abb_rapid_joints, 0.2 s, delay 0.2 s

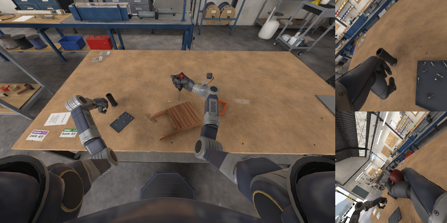R joints -11 37 27 59 77 -78 2, 599 -12 284, -23 97 4, 97 23 5, 0, tips 35 65 102, 20 38 68, 6 37 68, -9 32 64, -22 31 61. L joints 27 30 7 74 16 -72 -33, 553 417 76, 0 0 -100, -100 -3 0, 1, tips 17 -35 106, 18 -59 108, 7 -43 74, -10 -40 66, -21 -39 59. Torso joints 607. Base. Head 0 55. Camera 107 1 698, 57 0 -82, 0 -100 0
T_ROB_R: MoveAbsJ [-10.6,37.4,26.8,59.5,76.7,-78.2,1.9], vmax, fine, tool0;
T_ROB_R: g_MoveTo 0.0;
T_ROB_R: Set_thumb [35.0,65.2,102.2];
T_ROB_R: Set_index [20.0,38.1,68.2];
T_ROB_R: Set_middle [5.9,36.7,68.2];
T_ROB_R: Set_ring [-9.1,31.8,64.0];
T_ROB_R: Set_little [-21.5,30.6,61.5];
T_ROB_L: MoveAbsJ [27.1,29.6,6.8,73.9,16.4,-71.6,-33.1], vmax, fine, tool0;
T_ROB_L: g_MoveTo 0.9;
T_ROB_L: Set_thumb [17.4,-35.1,106.4];
T_ROB_L: Set_index [18.3,-58.7,107.6];
T_ROB_L: Set_middle [6.6,-43.3,74.3];
T_ROB_L: Set_ring [-9.6,-40.3,65.5];
T_ROB_L: Set_little [-21.4,-39.5,59.4];
Set_torso [607.3];
Set_base [0.0,0.0,0.0];
Set_head [-0.1,54.9];

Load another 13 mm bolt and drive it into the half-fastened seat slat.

T_ROB_R: MoveAbsJ [-10.5,37.5,26.7,59.5,76.5,-78.3,2.0], vmax, fine, tool0;
T_ROB_R: Set_thumb [33.8,70.2,99.1];
T_ROB_R: Set_index [21.2,46.0,55.3];
T_ROB_R: Set_middle [5.4,42.7,57.2];
T_ROB_R: Set_ring [-10.5,40.9,54.1];
T_ROB_R: Set_little [-22.4,38.7,48.6];
T_ROB_L: MoveAbsJ [18.4,20.3,7.6,85.1,0.2,-68.0,-1.8], vmax, fine, tool0;
T_ROB_L: g_MoveTo 0.8;
T_ROB_L: Set_thumb [17.4,-34.8,106.2];
T_ROB_L: Set_index [17.8,-58.8,107.5];
T_ROB_L: Set_middle [6.6,-43.1,74.2];
T_ROB_L: Set_ring [-9.6,-40.3,65.6];
T_ROB_L: Set_little [-21.3,-39.5,59.4];
